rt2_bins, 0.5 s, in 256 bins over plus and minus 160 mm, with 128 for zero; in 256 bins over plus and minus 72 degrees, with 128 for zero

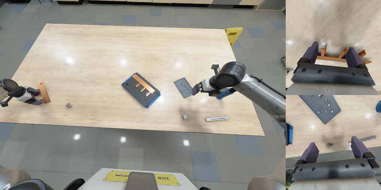R 439 -320 159, 0 0 -100, 0 -100 0, 94. L 397 747 17, 0 0 -100, 78 62 0, 80. Base. Camera 216 3 643, 36 2 -93, 5 -100 0

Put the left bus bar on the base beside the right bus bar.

0 128 128 128 128 128 128 0 128 128 126 128 128 128 147 128 128 128
